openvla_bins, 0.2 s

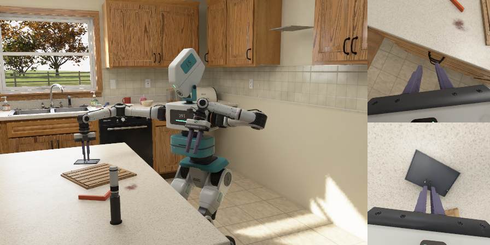R -622 234 2098, 5 100 8, 94 -8 34, 11. L 39 149 1710, -25 95 -18, -79 -9 61, 40. Base. Camera 594, -1 -99 -16

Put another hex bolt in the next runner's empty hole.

129 136 130 128 128 128 22 128 128 128 128 128 128 79 128 128 128
